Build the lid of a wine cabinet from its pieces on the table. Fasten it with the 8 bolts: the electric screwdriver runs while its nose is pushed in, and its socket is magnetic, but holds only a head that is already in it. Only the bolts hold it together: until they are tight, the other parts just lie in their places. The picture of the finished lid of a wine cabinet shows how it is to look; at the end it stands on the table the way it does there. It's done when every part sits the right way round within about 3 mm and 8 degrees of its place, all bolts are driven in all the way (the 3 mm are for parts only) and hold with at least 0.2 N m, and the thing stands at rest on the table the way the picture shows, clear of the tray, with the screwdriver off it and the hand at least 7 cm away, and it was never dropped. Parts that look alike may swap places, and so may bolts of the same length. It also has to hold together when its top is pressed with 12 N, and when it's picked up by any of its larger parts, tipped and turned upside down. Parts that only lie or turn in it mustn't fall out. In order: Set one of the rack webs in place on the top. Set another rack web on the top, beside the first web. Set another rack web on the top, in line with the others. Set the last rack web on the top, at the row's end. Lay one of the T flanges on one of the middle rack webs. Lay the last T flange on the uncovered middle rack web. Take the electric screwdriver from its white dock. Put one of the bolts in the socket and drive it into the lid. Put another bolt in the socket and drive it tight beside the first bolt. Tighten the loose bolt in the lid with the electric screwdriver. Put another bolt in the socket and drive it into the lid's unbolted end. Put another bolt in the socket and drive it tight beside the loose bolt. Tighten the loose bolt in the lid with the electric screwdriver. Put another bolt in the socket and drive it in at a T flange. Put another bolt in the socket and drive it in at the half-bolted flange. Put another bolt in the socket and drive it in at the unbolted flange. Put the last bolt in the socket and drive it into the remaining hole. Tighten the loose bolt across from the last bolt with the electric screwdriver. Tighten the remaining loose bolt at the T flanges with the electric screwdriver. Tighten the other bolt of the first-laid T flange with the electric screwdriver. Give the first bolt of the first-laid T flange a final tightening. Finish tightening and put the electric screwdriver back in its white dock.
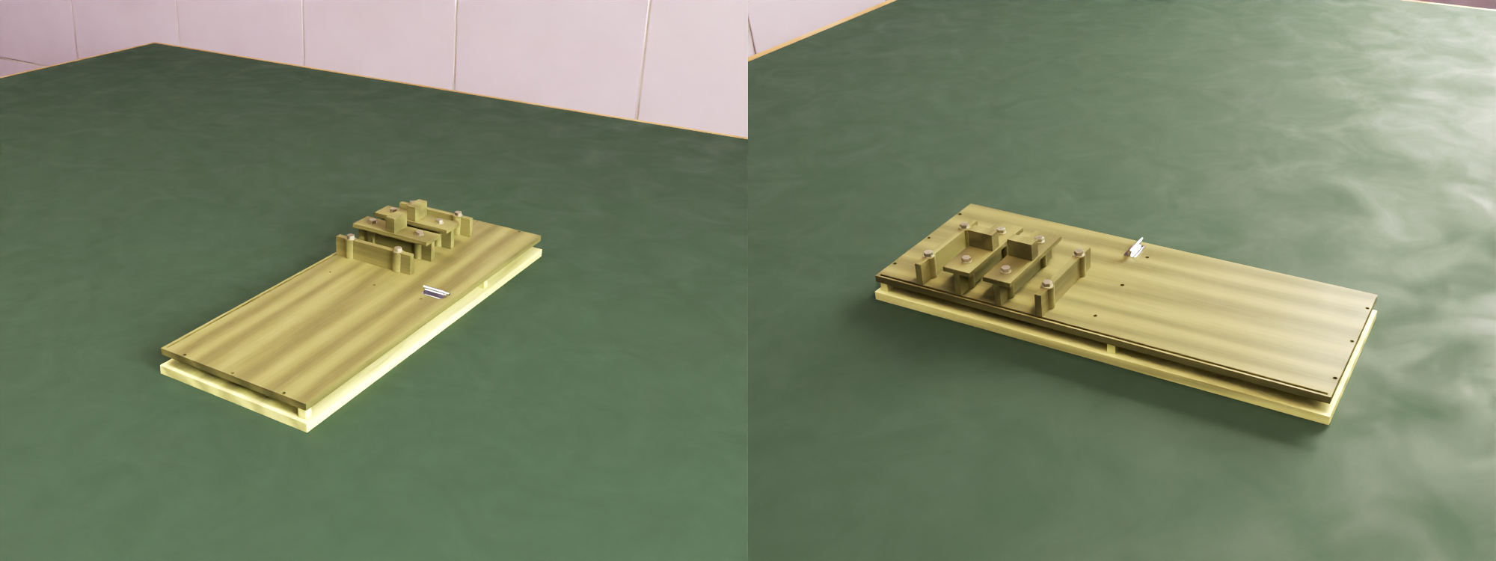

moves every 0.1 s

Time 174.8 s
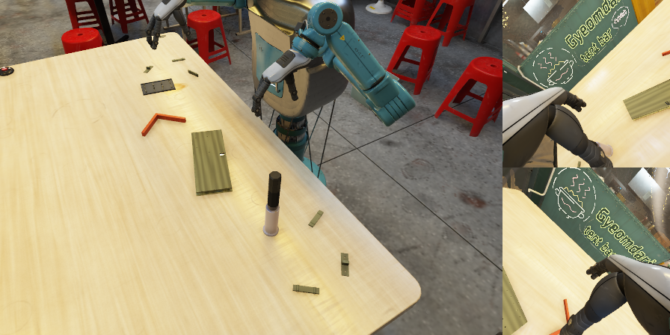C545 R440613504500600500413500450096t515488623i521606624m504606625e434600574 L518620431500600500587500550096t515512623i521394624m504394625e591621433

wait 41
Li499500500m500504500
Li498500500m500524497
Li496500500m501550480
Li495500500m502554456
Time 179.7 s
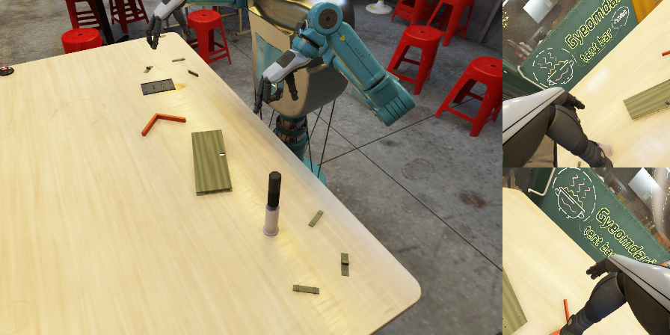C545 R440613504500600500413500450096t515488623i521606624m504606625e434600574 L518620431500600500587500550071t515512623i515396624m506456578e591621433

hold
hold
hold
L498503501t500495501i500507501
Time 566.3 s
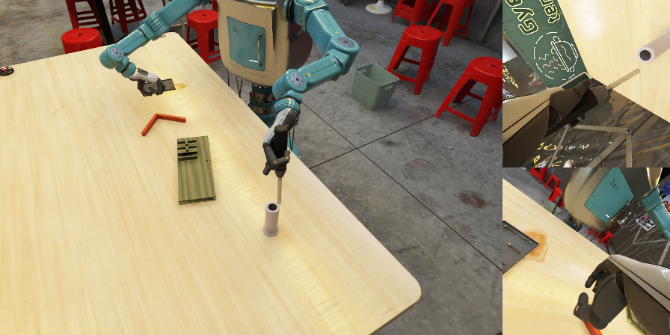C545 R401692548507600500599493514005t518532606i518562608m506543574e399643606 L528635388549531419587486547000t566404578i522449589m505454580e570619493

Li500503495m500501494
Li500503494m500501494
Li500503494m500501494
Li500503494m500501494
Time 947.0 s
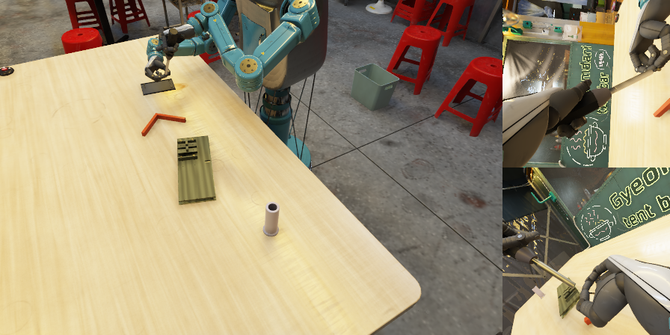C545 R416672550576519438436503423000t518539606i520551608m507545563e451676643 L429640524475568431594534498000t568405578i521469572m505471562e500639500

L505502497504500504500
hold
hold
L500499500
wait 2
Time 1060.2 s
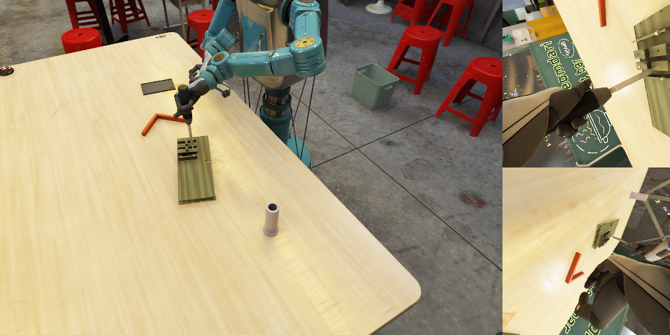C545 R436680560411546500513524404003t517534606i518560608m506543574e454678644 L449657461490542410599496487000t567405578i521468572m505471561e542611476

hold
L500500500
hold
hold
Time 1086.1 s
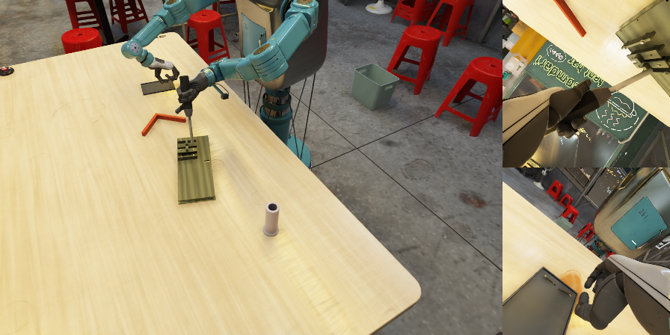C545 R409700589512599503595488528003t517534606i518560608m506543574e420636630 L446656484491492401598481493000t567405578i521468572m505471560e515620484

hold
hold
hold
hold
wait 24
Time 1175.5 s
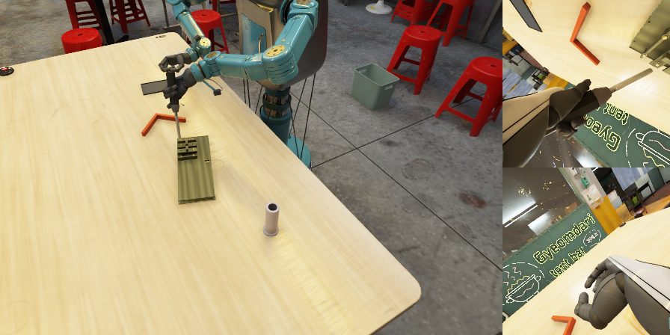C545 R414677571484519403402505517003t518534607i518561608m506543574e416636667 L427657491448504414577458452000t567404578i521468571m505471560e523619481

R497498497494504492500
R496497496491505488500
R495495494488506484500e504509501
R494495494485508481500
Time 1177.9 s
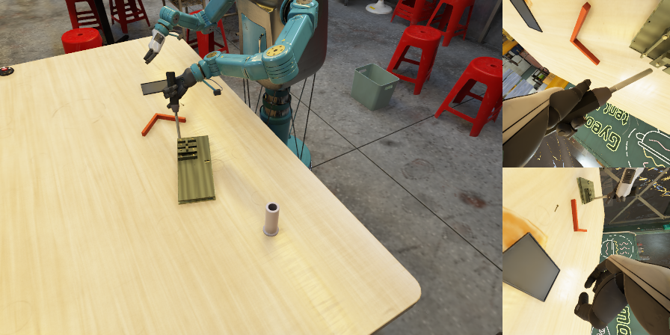C545 R385679599440580495497492400003t518534607i518561608m506543574e445668682 L427657491448504415577458452000t567404578i521468571m505471560e524619481

R492493528474524474500
R493491528476522477500e516504513
R494491527478521479500
R494491525480518482500e514502511
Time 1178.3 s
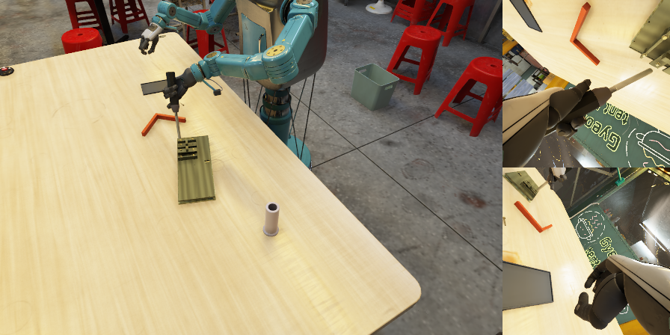C545 R383676610466592479459466416003t518534607i518561608m506543574e452670687 L427657491448504414577458452000t567404578i521468571m505471560e524619481

R495491523482516484500
R496491521485513487500e510501509
R497493517488511490500
R497494513491508493500e506500506
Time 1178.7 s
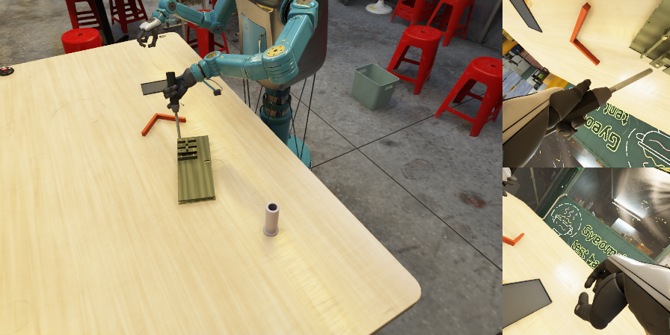C545 R381672618479591464436459435003t518534607i518561608m506543574e456671691 L427657491448504414577458452000t567404578i521468571m505471560e523620481

R498495509494505495500
R499498506497503497500
hold
hold
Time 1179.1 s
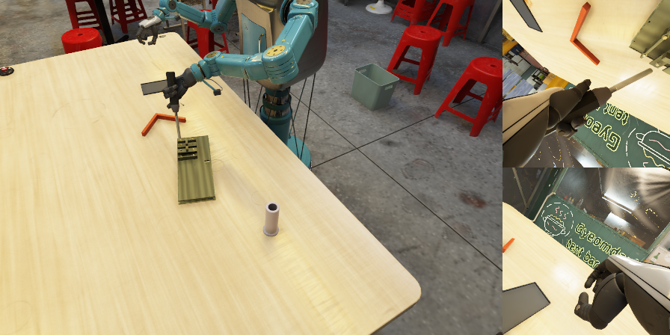C545 R381671620482589459431459441003t518534607i518561608m506543574e457671692 L427657491448504414577458452000t567404578i521468571m505471560e524619481

hold
hold
hold
hold
hold
hold
hold
hold
R500499500499500500500
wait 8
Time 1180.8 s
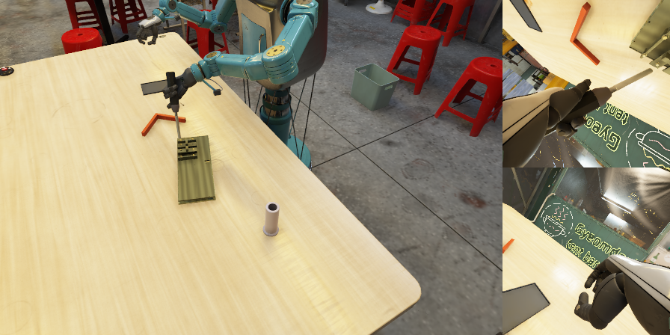C545 R381671620482589459431458441003t518534607i518561608m506543574e458671692 L427657491448504414577458452000t567404578i521468571m505471560e523619481

R502502498501500500500
R505503494
R511506486502500499500
R517510477503501499500
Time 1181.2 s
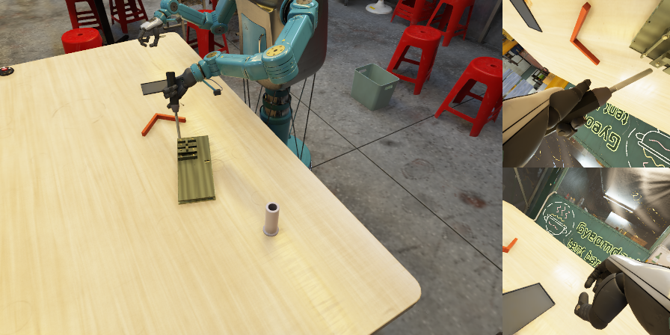C545 R384673616482590461430460440003t518534607i518561608m506543574e458672690 L427657491448504414577458452000t567404578i521468571m505471560e523619481

R522512469504501498500
R526512464505501498500
R528512461506500497500
R529512460506500497500
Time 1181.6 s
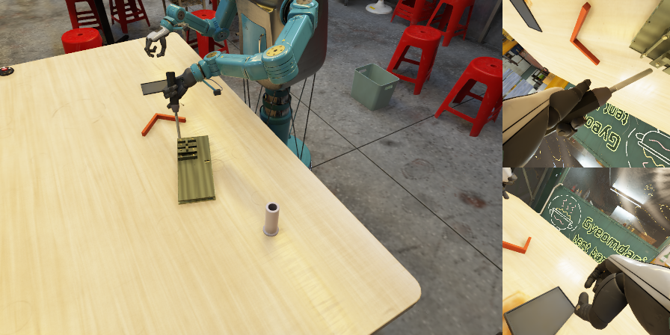C545 R395678601485594468429467438003t518534607i518561608m506543574e459677681 L427657491448504414577458452000t567404578i521468571m505471560e523619481

R529512459506501497500
R528512459507501497500
R528512458507501497500e504509458
R528513458507501497500
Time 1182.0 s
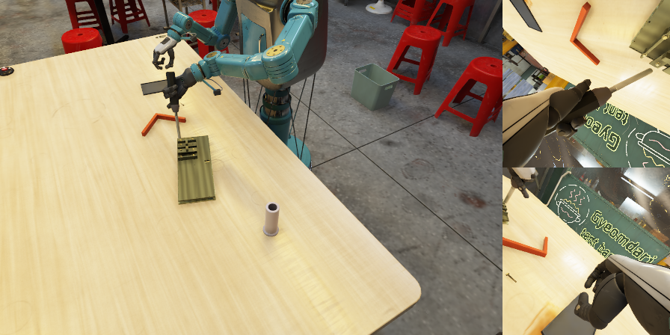C545 R407684584489597477426476437003t518534607i518561608m506543574e460681666 L427657491448504414577458452000t567404578i521468571m505471560e523619481

R529514458507501496500
R528515460508501496500e492498470
R526517463508501496500e482493479
R522520468508501497500e480491482
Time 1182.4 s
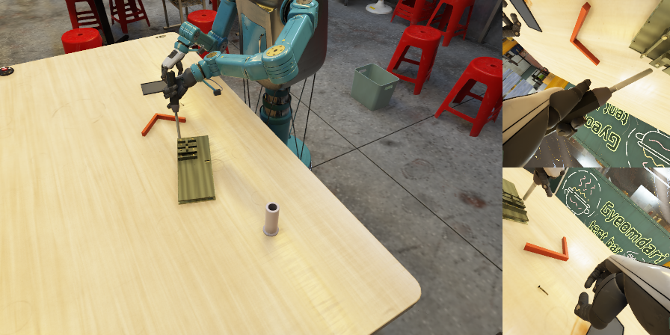C545 R418690569493599489424488436003t518534607i518561608m506543574e458681653 L427657491448504414577458452000t567404578i521468571m505471560e523619481

R518521473507500497500e485492484
R514522480506500497500e488493488
R509521488504500497500e489494495
R504518495502500498500e489495501
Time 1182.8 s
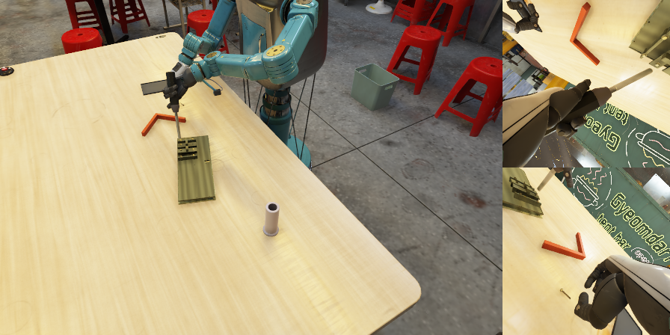C545 R423699562497600497424496436003t518534607i518561608m506543574e453678647 L427657491448504414577458452000t567404578i521468571m505471560e523619481

R501512499501500499500e491496504
R500505500
hold
hold
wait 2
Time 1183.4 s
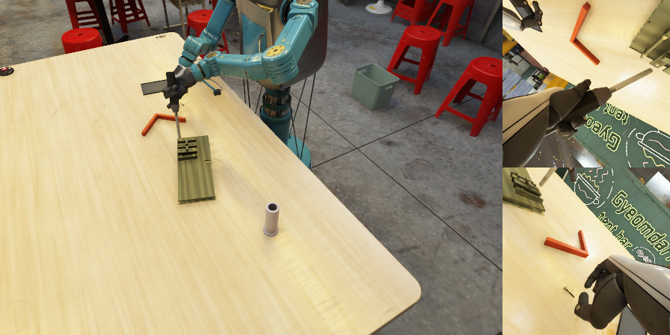C545 R423702561497600498424496436003t518534607i518561608m506543574e450677648 L427657491448504414577458452000t567404578i521468571m505471560e523619481

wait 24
R501502498500501500500
R504507494
R507511492500502500500
R507514492
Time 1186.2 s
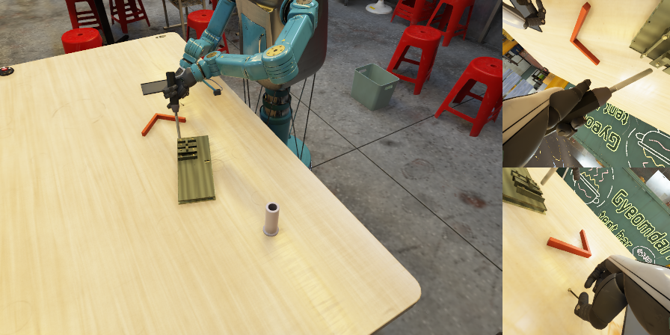C545 R425704559497600498422497437003t518534607i518561608m506543574e452678646 L427657491448504414577458452000t567404578i521468571m505471560e523619481

R505515495500502500500
R502513497
R501509499
hold
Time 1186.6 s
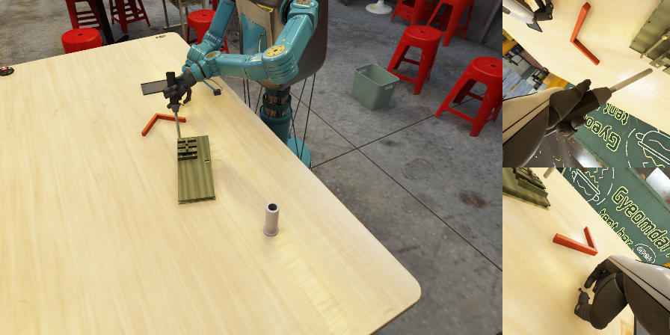C545 R426709558497600498421497438003t518534607i518561608m506543574e454679645 L427657491448504414577458452000t567404578i521468571m505471560e523619481

hold
hold
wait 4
R500501500
hold
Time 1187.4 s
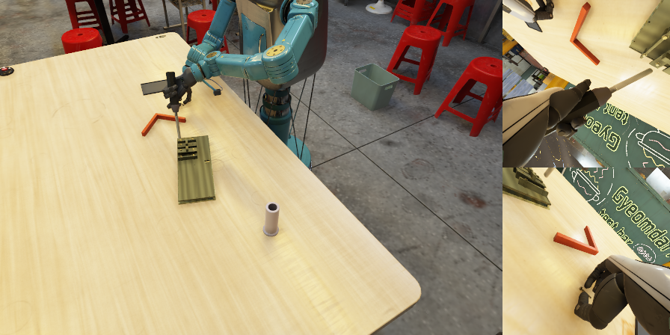C545 R426710558497600498421497438003t518534607i518561608m506543574e454679646 L427657491448504414577458452000t567404578i521468571m505471560e523619481

R500501500t500502500i500496500
R500501500t500504500i500494500
Rt500504500
R500502501i501494500
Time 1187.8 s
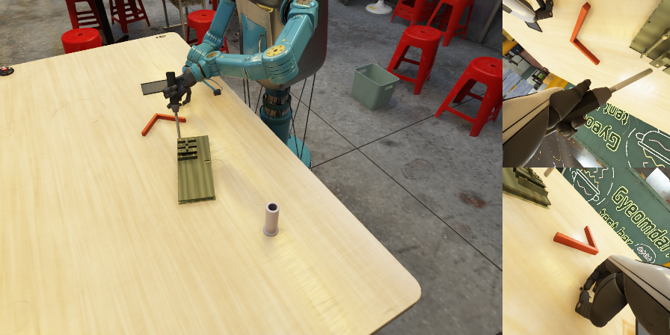C545 R426710558497600498421496438000t518537607i519556608m506543574e454679646 L427657491448504414577458452000t567404578i521468571m505471560e523619481

Ri501495500
Rt500501500
Rt500503500i500498500
R501501500t500500499i500499499
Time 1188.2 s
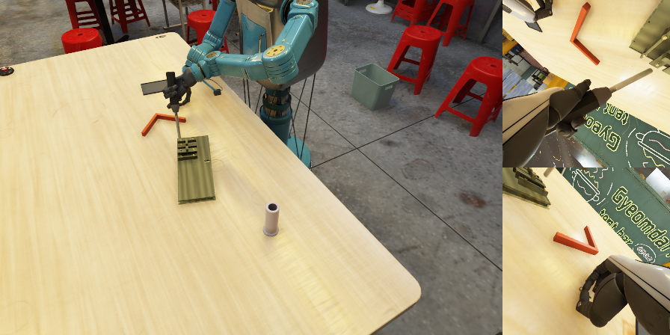C545 R426710558497600497421496438000t518539607i519552608m506543574e454679646 L427657491448504414577458452000t567404578i521468571m505471560e523619481

Rt500502498i500497498m500500498
Rm500500497
Rt501503498i501496498m500500497
Rm500500497e519507496
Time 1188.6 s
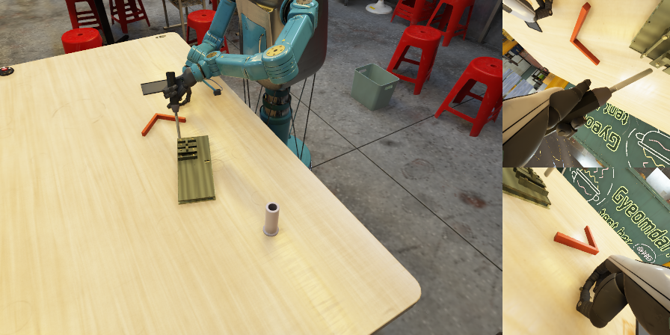C545 R426710558497600498421496438000t518539605i519552607m506543571e454679646 L427657491448504414577458452000t567404578i521468571m505471560e523619481

Ri501496498m500500497
Rt500503499m500500497 L501499500
Rt500502499m500500497
R500501500m500500497
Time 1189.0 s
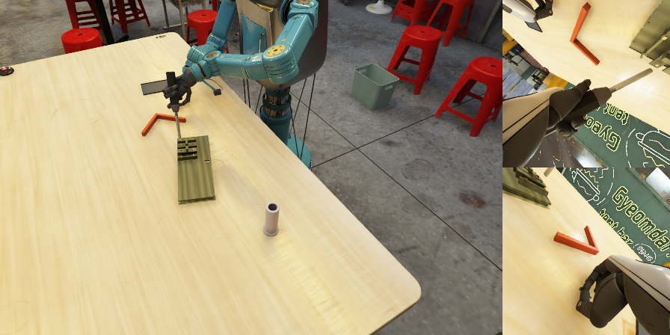C545 R426710558497600498421497438000t518539605i520551607m506543567e459680645 L427657491448504414577458452000t567404578i521468571m505471560e524619481

Rm500501498
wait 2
R500500500
R500499500e495499501
R500497501
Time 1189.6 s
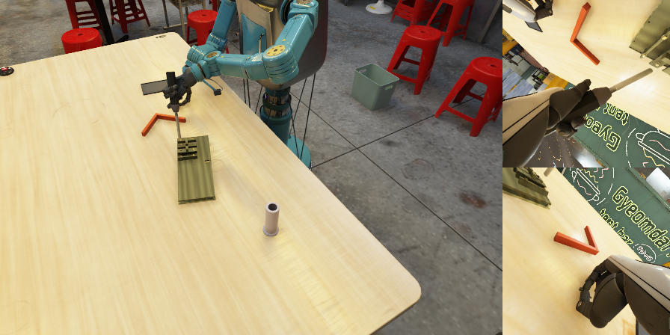C545 R426710558497600498421497438000t518539605i520551607m506544565e458680645 L427657491448504414577458452000t567404578i521468571m505471560e524619481

R500494501e490496502
R500490500t500503499
R500489501m500500499
R500491501m500501498
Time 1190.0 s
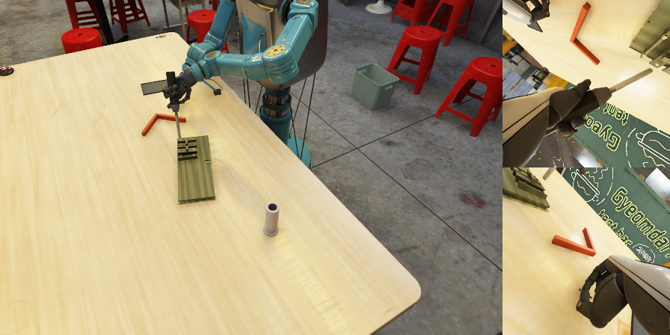C545 R426707558497600498421497438000t518539606i520551607m506544565e456679645 L427657491448504414577458452000t567404578i521468571m505471560e524619481

R500494500
hold
hold
hold
Rm500500499
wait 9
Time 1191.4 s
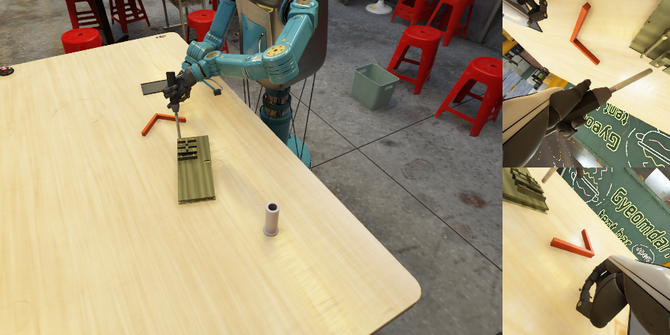C545 R426705558497600498421497438000t518539606i520551608m506545562e455679645 L427657491448504414577458452000t567404578i521468571m505471560e524619481

Rt501503499
hold
hold
hold
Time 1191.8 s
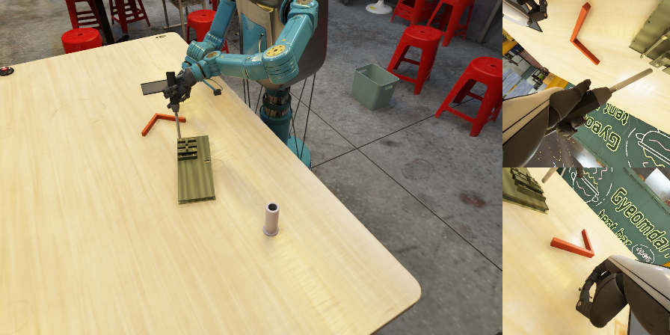C545 R426705558497600498421497438000t518539606i520551608m506545562e455679645 L427657491448504414577458452000t567404578i521468571m505471560e524619481

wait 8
R499497500499499499500e495498502 L500496500
R499493500497499497500e491496504 L500490500
R498491500494499495500e487495509 L501482499503499501500
R497492501492499492500 L502477496507497503500
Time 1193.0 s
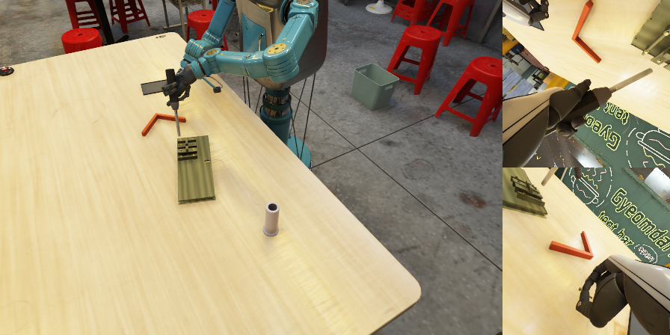C545 R426703558501600494422497438000t518539606i520551608m506545562e452678646 L427654491449504414577459452000t567404578i521468571m505471560e524617480

R496494501491498490500 L502476497510495504500e505488498
R496496501490498489500 L502478500512494505500
R495496500490498489500 L501481504513493507500
R495498500490499489500 L501486506513493507500
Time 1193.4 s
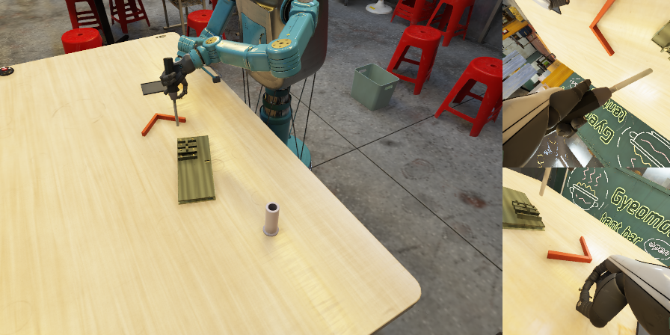C545 R425701558516597481423500436000t518539606i520551608m506545562e451677651 L428645491455514412584473453000t567404578i521469571m505471560e526614480

R494498499490499490500 L501489509513493506500
R494499499490498490500 L501491511513493506500
R494499499490498490500 L501493513512493507500
R494500499490498490500 L500496514512494507500e490502503
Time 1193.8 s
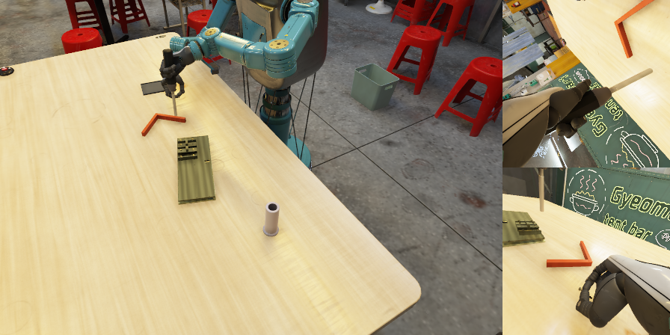C545 R423700557531590468425502434000t518539606i520551608m506545562e450677655 L429642495462526411590490458000t567404578i521469571m505471560e523615481

R494499499490498490500 L501498515513494506500
R494500499490498490500 L501499516513493506500
R494500499490499489500 L502501516513493507500
R494501499490499489500 L502504516513493507500
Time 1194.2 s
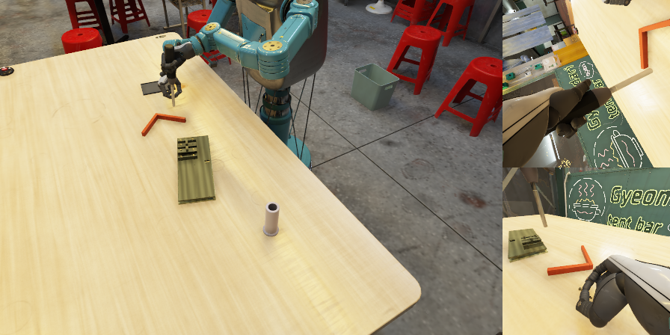C545 R421700556545578457427504431000t518539606i520551608m506545562e450677657 L429642502467538414594506466000t567404578i521469571m505471560e518618483

R494501499490498490500 L502506517513493506500
R494501499490498490500 L502507518513493506500
R493500498490499490500 L502509519513493506500
R493501498490499490500 L501511518513493507500e488512509
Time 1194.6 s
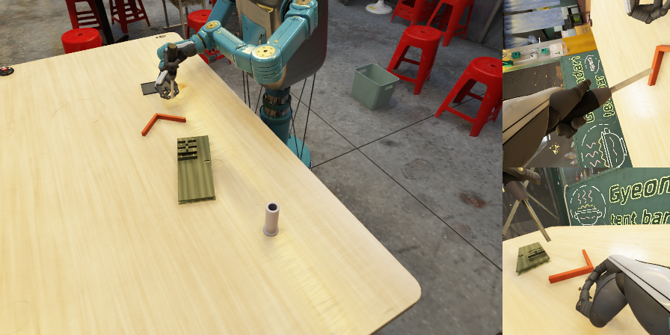C545 R419699555556564448430504429000t518539606i520551608m506545562e449677657 L430646509471551419596520478000t567404578i521469571m505471560e513623486

R493501498490498490500 L501513519512494507500
R493501498490498490500 L502516519512494507500
R493501498490499490500 L502519519513493506500
R493501497490499490500 L501521517513493506500
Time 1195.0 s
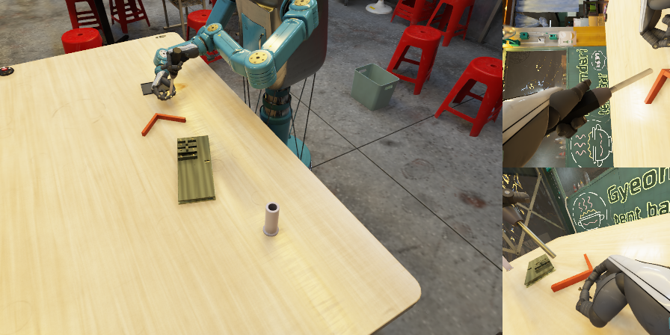C545 R416699554566547441432504427000t518539606i520551608m506545562e449676653 L431653517473562426594532492000t567404578i521469571m505471560e509630490

R493501497490498490500 L500521514512494506500
R494501497490498489500 L500521510510495505500
R494500497491498490500 L500518506507497503500
R494500498491498491500 L499514505504499502500e498507504
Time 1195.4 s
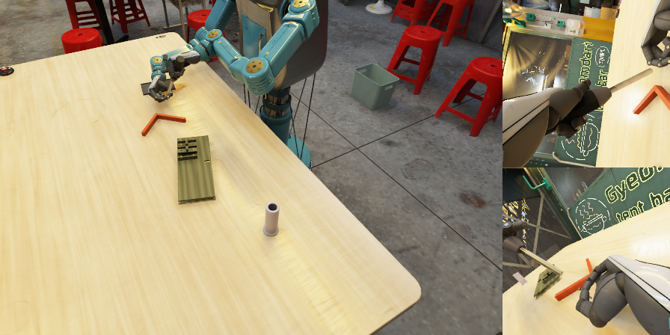C545 R414699552573528438435504424000t518539606i520551608m506545562e448675646 L431662522473570434592539504000t567404578i521469571m505471560e508638494

R495499498494499493500 L497510505
L495509505
L496507504
R500500500500500500500 L498505503501500500500
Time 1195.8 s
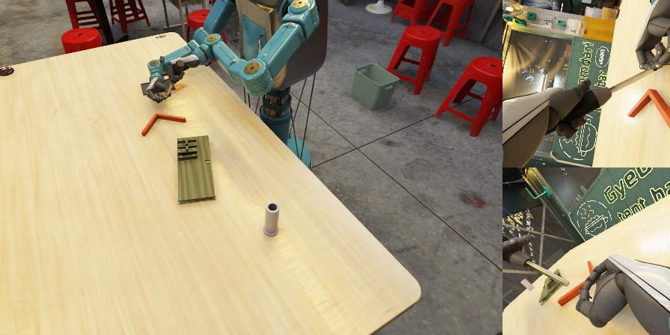C545 R412698552575520437436504424000t518539606i520551608m506545562e447674643 L429666523472570434592540504000t567404578i521469571m505471560e506640495

R500500500 L499502502
hold
L500499501
hold
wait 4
